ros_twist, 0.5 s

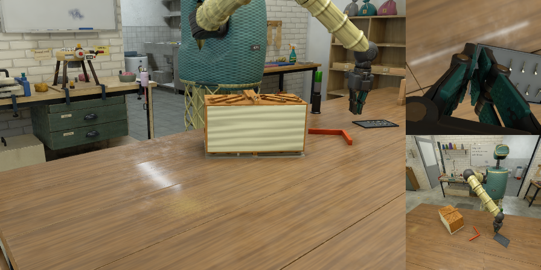R 717 91 65, -11 7 -99, 52 85 0, 6. Base. Camera 1552 -1230 387, -79 54 -29, 56 83 -1

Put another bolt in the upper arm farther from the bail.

twist: {linear: {x: 0.039, y: -0.196, z: 0.090}, angular: {x: 0.34, y: 0.47, z: -0.22}}
gripper: {position: 0.006}
cmd_vel: {linear: {x: 0.000, y: 0.000}, angular: {z: 0.000}}
